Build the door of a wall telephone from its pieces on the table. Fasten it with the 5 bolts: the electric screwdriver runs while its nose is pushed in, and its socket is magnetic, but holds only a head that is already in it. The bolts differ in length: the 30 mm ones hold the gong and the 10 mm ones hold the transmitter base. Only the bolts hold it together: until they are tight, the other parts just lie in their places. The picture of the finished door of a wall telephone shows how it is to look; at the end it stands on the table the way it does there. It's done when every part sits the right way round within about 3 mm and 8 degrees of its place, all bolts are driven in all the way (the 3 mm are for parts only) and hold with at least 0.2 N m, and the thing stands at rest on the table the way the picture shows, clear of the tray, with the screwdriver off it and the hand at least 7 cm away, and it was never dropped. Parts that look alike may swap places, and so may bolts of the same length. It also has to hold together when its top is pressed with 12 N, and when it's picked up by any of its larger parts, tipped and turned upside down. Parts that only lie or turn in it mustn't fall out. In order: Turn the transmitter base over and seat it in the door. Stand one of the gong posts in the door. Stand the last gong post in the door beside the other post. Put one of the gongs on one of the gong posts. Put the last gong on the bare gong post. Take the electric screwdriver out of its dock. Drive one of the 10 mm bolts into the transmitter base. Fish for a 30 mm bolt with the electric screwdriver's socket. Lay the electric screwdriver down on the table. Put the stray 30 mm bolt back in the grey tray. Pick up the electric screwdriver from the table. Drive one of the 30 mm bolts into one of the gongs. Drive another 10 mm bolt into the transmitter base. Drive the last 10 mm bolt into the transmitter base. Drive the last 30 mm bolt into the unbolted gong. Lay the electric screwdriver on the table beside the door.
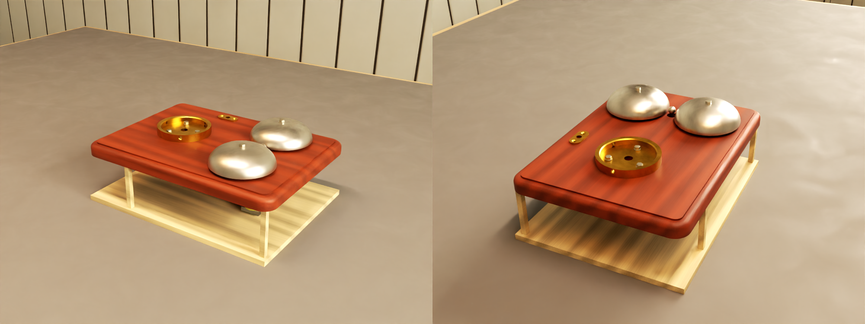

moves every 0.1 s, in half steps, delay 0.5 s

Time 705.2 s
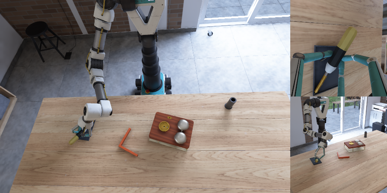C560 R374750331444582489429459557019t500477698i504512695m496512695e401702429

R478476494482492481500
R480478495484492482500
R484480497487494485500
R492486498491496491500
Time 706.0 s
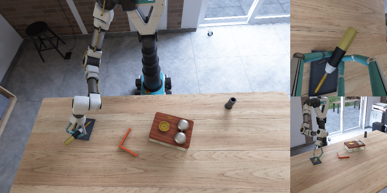C560 R369745328458587475420478556019t500477698i504512695m496512695e394703435

hold
hold
hold
hold
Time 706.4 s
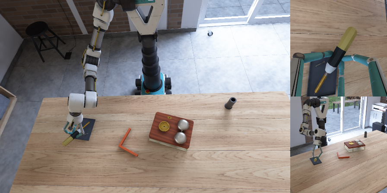C560 R368744327462588471419483556019t500477698i504512695m496512695e392703437

hold
hold
hold
hold
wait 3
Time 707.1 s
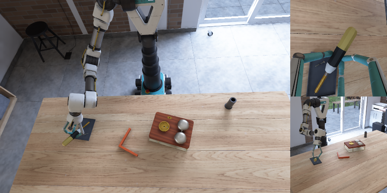C560 R368744327462588471419483556019t500477698i504512695m496512695e392703437

hold
hold
hold
hold
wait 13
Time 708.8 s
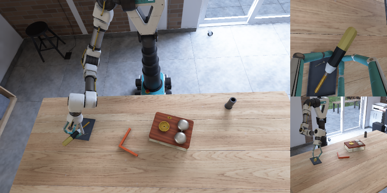C560 R368744327462588471419483556019t500477698i504512695m496512695e392703437

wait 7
R504494502
R509488504499498497500
R518482504498496495500
R532468506496492489500
R547458508496488485500e492500507
R566442510494482480500
R580432512491478476500
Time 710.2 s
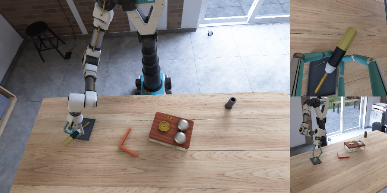C560 R368744327462588471419483556019t500477698i504512695m496512695e392703437

R596426515487476474500
R604426517484472473500e508512517
R611428518481470474500
R613430517479468475500
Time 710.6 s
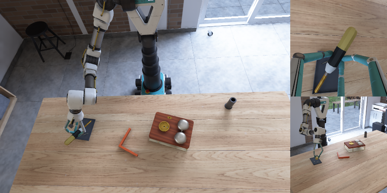C560 R373740328468589468416488553019t500477698i504512695m496512695e392704438

R617436518475466478500e513522530
R621442518472464479500
R621446518470462480500
R623452519467460481500
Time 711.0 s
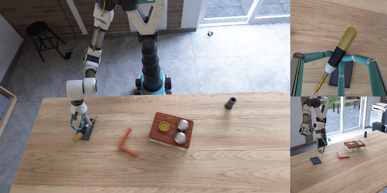C560 R388730329485590459409503542019t500477698i504512695m496512695e393706440

R623458519464456482500
R624464517462454483500e514528555
R624468517459454484500
R627472516457452484500
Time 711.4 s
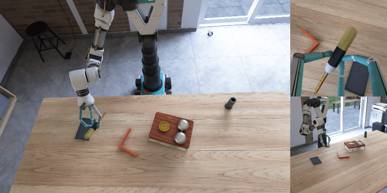C560 R410719331507583445404521520019t500477698i504512695m496512695e395709445

R625476515457450484500
R622478516454450485500
R620482516455450484500
R621488514453450483500
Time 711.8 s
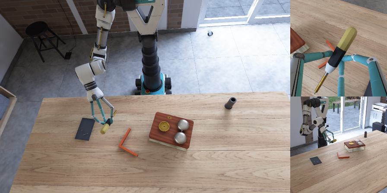C560 R432712332530569434406532491019t500477698i504512695m496512695e399714452

R621494509453450483500
R622498507451450482500
R618504506452450480500
R616508507453452478500
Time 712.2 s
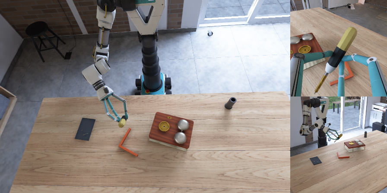C560 R453707334554549431416533458019t500477698i504512695m496512695e402718461

R610512504455454477500e529498452
R606514504458456476500
R596512502462462478500
R582510504467468481500
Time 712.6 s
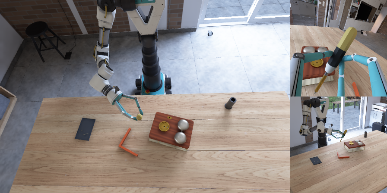C560 R475705335576526440435524428019t500477698i504512695m496512695e402718464

R562508504475476487500
R544504505482484492500
R525502503489490495500
hold
